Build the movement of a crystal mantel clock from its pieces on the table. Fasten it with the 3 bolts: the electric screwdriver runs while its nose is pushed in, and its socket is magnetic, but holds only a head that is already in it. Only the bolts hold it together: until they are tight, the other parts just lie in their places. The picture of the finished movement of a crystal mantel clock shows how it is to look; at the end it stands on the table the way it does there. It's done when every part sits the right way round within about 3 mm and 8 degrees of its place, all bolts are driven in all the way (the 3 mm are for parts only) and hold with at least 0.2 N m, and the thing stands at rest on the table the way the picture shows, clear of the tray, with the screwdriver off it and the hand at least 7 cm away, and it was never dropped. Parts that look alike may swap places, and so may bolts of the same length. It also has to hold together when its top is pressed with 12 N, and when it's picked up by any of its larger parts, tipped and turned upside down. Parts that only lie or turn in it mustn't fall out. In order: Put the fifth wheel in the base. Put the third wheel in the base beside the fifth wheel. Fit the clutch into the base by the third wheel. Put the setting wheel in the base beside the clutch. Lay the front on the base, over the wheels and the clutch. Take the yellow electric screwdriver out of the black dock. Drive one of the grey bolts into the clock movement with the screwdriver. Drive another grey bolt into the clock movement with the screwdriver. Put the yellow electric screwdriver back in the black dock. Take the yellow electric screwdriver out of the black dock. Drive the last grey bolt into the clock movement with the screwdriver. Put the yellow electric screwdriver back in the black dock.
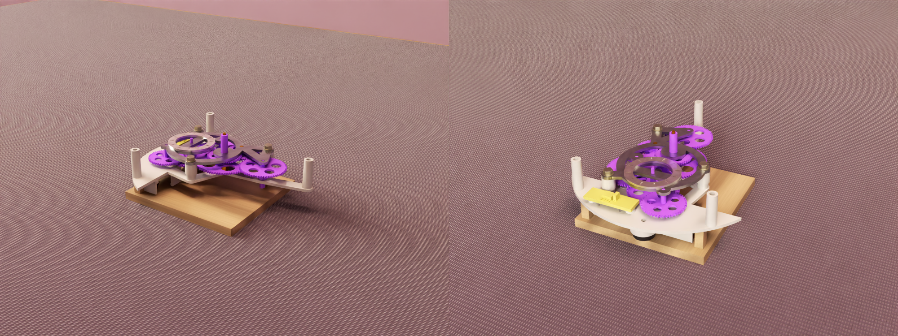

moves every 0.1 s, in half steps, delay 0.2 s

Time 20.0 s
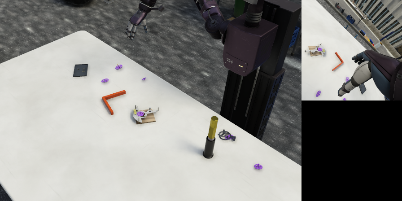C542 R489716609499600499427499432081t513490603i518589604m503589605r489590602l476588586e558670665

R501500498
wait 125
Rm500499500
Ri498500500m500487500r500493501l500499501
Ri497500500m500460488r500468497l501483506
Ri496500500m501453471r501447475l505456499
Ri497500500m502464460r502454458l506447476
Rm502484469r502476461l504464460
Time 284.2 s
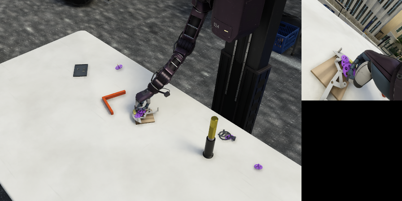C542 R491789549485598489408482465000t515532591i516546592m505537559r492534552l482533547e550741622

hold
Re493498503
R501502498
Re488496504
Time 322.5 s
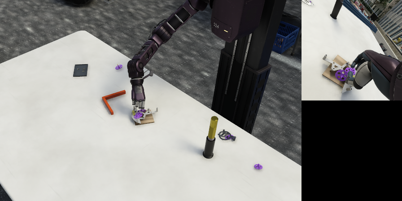C542 R491781547499600500515500401005t514527590i515552592m506537563r492534555l482533549e519724625

R503532499
R503530499500502500500
R503524499
R501518498
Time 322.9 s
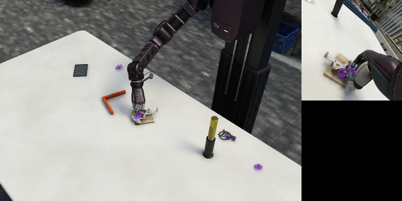C542 R491785547499600500515500401005t514527590i515552592m506537563r492534555l482533549e520725623

R501510498
hold
hold
hold
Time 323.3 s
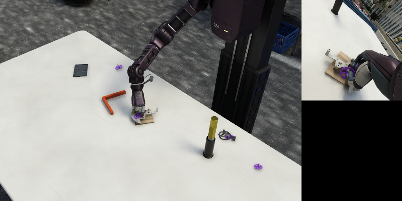C542 R491788547499600500514500401005t514527590i515552592m506537563r492534555l482533549e521726622

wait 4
Rt500504500i500495500
hold
Ri500495500
Rt500503500i500495500
Ri500495500
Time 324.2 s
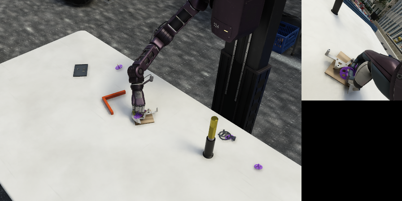C542 R491788547499600500514500401000t514530590i515548592m506537563r492534555l482533549e521726621

Rt500498500i500497500
Rt501501498i501498498m500500499
Rt501503497i501497497m500500497r500500498l501500498
Rt501505498i501496498
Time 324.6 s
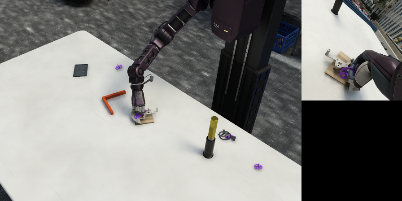C542 R491788547499600500514500401000t514530591i516544592m506537563r492534555l482533549e521726622

Rm500500497r500500497
Rm500500497l500500498
Rt500504499r500500498
Rm500500497r500500498l500500498
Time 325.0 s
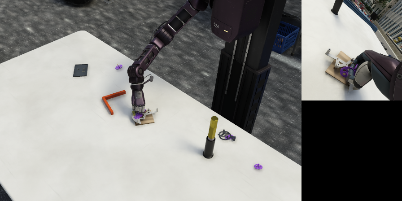C542 R491788547499600500514500401000t515532590i516543591m506537559r492534553l483533547e521726622

Rr500500498
Rm500500498r500500498l500501498
Rm500501498r500501498
hold
Ri500497498l500501499
Rr500501499
hold
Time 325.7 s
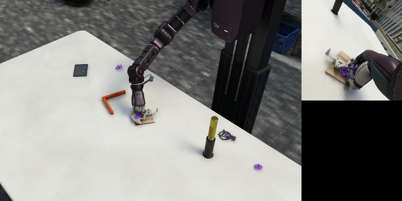C542 R491788547499600500514500401000t515532590i516543591m506538554r492535549l482534544e521726622

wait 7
R503496499
R503484499
R503472499
R501464498i501497498
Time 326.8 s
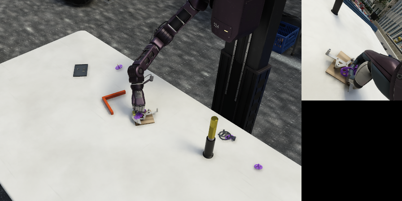C542 R491788547499600500514500401000t514532590i516543591m506538554r492535548l482535543e521726622

R501462498
R501466498t501504499
R503472499
R501478498
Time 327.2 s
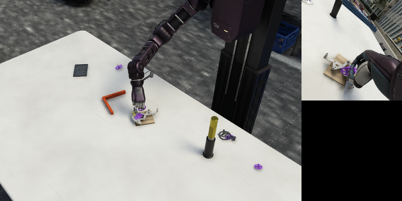C542 R491781546499600500514500401000t514533590i517543591m506538554r492535548l482535543e519725624

R501484498
R501490498
hold
hold
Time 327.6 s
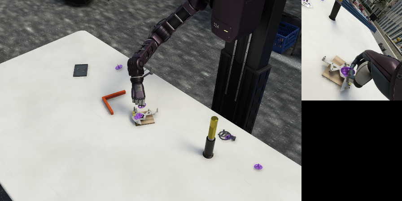C542 R491777546499600500514500401000t515533590i517543591m506538554r492535548l482535543e518724625

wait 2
Ri500497499
Rt501504498
hold
Ri500496498
hold
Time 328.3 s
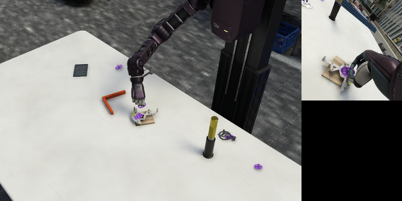C542 R491777546499600500514500401000t515533590i516543591m506538554r492535548l482535543e518724625

hold
hold
R501498498502502501500
R503500495503510499500
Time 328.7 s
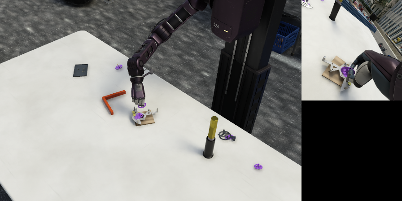C542 R491777546499600500514500401000t515533590i516543592m506538554r492535548l482535543e518724625

R505500489504518500500
R507500488506522499500
R508498486506524499500
R506498487507524500500
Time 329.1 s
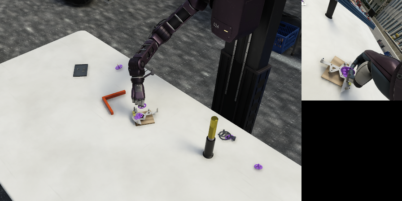C542 R491777545500600502506502400000t515533590i516543592m506538554r492535548l482535543e519724625

R506498487506524501500
R507500485506524501500
R508500486506524499500
R508500486506524499500
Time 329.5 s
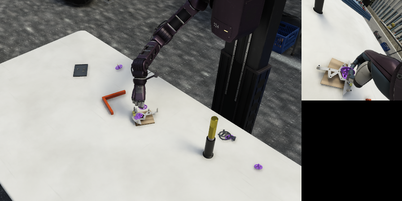C542 R492777543501600506489506401000t515533590i516543592m506538554r492535548l482535543e520726623

R507500488506524499500
R507500488507524500500
R506500487507524500500
R507500485507524500500
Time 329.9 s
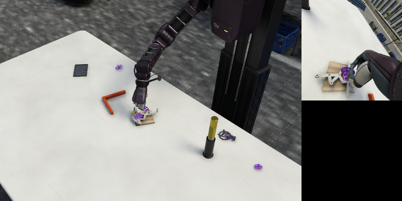C542 R494777541503599510473510404000t515533590i516543592m506538554r492535548l482535543e522727620

R506500487506524499500
R507498488506524499500
R507498488506524499500
R508498486504524498500
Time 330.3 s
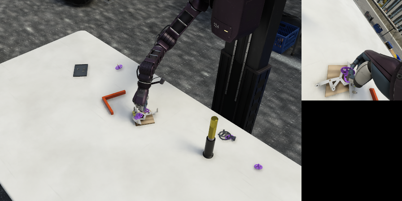C542 R495777538506599513458515411000t515533590i516543592m506538554r492535548l482535543e524729616

R507498485505524496500
R507500485505524496500
R506498487505524496500
R507500488505524496500
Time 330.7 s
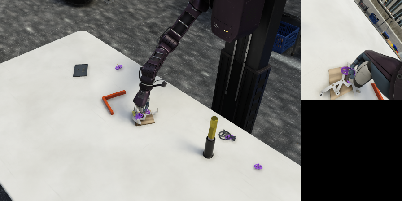C542 R496777536511598515444519419000t515533590i516543592m506538554r492535548l482535543e527730611

R508498486505524496500e498494480
R508498486506524499500e489488484
R506498487506524499500e484486483
R506500487505524496500e486486482
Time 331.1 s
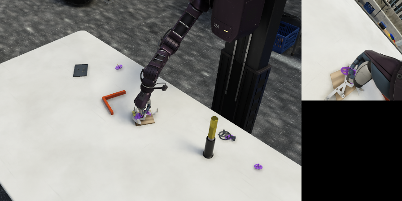C542 R497777534517597516432523430000t515533590i516543592m506538554r492535548l482535543e528730607

R507500488505524496500e486484482
R507500488505524496500e487484483
R507500488503524495500e487484483
R507500488501524494500e487484483
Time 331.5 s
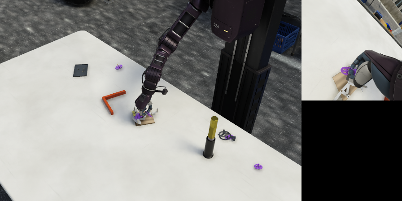C542 R498777531522596516422527443000t515533590i516543592m506538554r492535548l482535543e525727603

R507498488501524494500e489484484
R507498488503524495500t500504498e490486482
R509500489503524495500e487482483
R506500490501524494500e483478485
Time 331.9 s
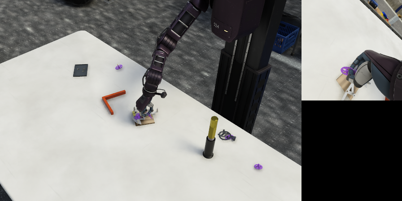C542 R500777529528595514415531458000t515533590i516543592m506538554r492535548l482535543e523724600

R506500490501524494500e483476485
R506500490501524494500e484478483
R509498489501522494500e486478482
R509498489501522494500e487478483
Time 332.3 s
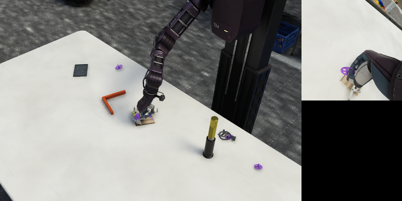C542 R501777527534594510411535473000t514533590i516543592m506538554r492535548l482535543e520720596

R509498489503524495500t501504498e491480480
R509498489503524495500e494482480
R509498489501524494500e496482481
R508500491501524494500
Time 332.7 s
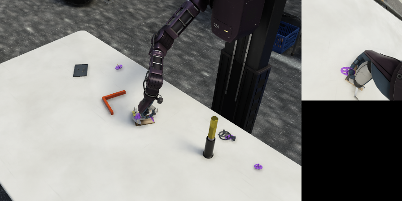C542 R503777525539592505409539488000t514533590i516543592m506538554r492535548l482535543e517716593

R509500489499524494500e498486485
R512500489499524494500
R511500490499524494500e494486487
R510500492499524494500e494484487
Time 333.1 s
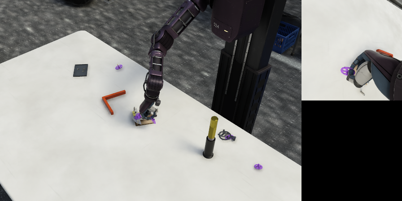C542 R504777522543590498410543503000t514533590i516543592m506538554r492535548l482535543e517713589

R508500491499524494500
R508500491499524494500e497486486
R511502490499524494500e496486488
R511500490499524494500e496486488
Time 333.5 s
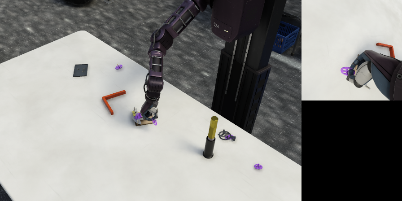C542 R506778520546588490414547518000t514533590i516543592m506538554r492535548l482535543e516710587

R511500490499524494500e498486487
R510500492499524494500
R510502492499524494500e497488489
R511506493499524494500e497488489
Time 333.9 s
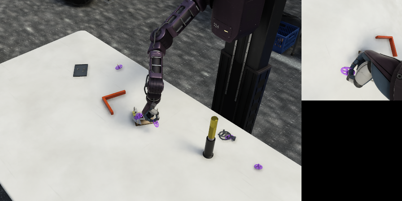C542 R508778518547586482419550531000t514533590i516543592m506538554r492535548l482535543e516708584

R510512492499522494500
R506526494498516496500e512498484
R505540496499508497500
R503540499
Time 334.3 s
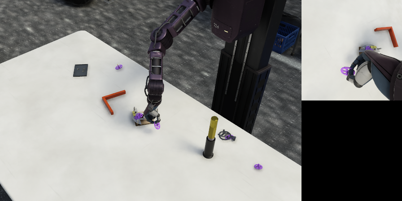C542 R509780516547584474427554543000t514533590i516543592m506538554r492535548l482535543e516706582

R503536499
R503528499
R502520501
R502510501
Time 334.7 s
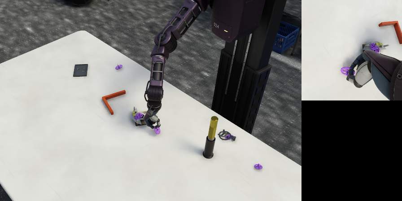C542 R509788516547584472429555544000t514533590i516543592m506538554r492535548l482535543e521708578

hold
hold
hold
hold
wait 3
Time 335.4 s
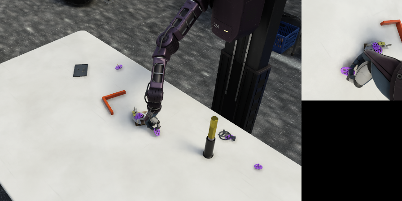C542 R509790516547584472429555544000t514533590i516543592m506538554r492535548l482535543e523709577

Rt501502499i501498499
Rt500501500i500499500
Rt500498500i500502500
Rt500496500i499504500
Rt500492500i499510500m500500501r500500501l500500501
Rt500491501i499510500m500499504l500498502
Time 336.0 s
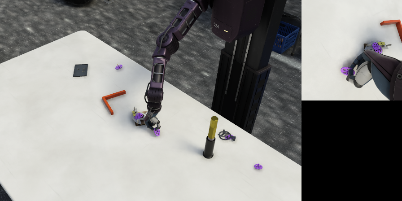C542 R509790516547584472429555544000t514532591i516544592m506538554r492535548l482535543e523709577

Rt500496500i499507500m500499506r500499505l501498503
Rm500499506l501498503
R499500502
R491498506i500499500m500500502
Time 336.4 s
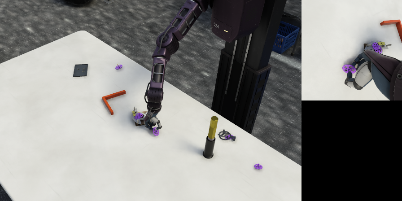C542 R509790516547584472429555544008t514524591i515554592m506537559r492534551l482533546e523709577

R484492511502502504500r500500502l500500502
R478482512505502510500m500500501
R481470512510500518500
R490460508516500527500r500500501l500500501
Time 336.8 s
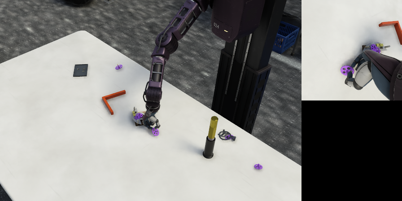C542 R507789517546585473428553545007t515525590i515554592m506536561r492534554l483532548e522709577

R501454503520500532500e487466483
R506454499521500534500e496458469
R506454499521500534500e501452461
R506454499521500534500e510442450
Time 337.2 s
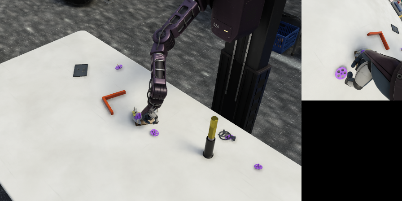C542 R504782519529594483420534550007t515525590i515554592m506536562r492534555l482532549e518705577

R504454498520500532500e520434442
R501456498521500530500e531436439
R501462498518500528500e538448446
R500468500514500523500e536460457
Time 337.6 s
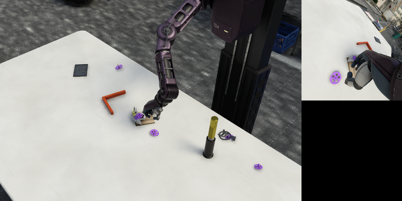C542 R504773519507600496415508553007t515525590i515554592m506536562r492534555l482532549e520694568

R500476500511500516500
R502488501e515488483
hold
R502498501
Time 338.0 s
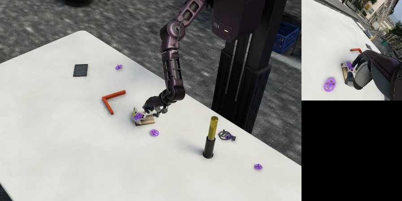C542 R503768520493600505415491553007t515525590i515554592m506536562r492534555l482532549e526685560

hold
hold
hold
hold
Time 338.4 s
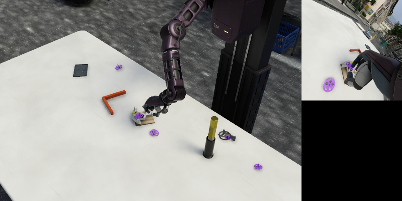C542 R503768520493600506415491553007t515525590i515554592m506536562r492534555l482532549e526685559

hold
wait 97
R498500503
R488500511500498500500
R472500523500494500500e468500525
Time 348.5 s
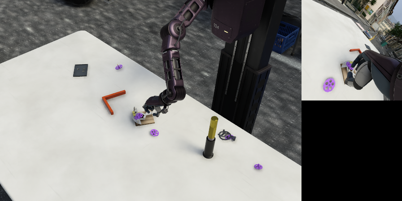C542 R503768520493600506415491553007t515525590i515554592m506536562r492534555l482532549e526685559

R458500533500492500500
R449502541500492500500i500499500e446504549
R440504547500490500500t500501500e442506558
R432504552499488502500t500501500
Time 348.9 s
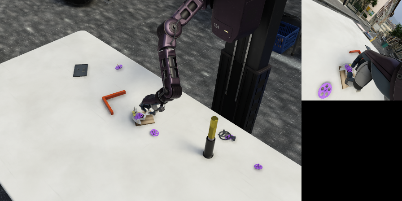C542 R498768523493600506414491550007t515525590i515554592m506536562r492534555l482532549e521684563

R429502557499486502500
R427502561500486500500t500499500i500499500
R427502565500486500500t500502499i501496498m500500499r500500499l500501500
R428502571500484500500t500505498i501494497m500500497r500500497l500501498e453494575
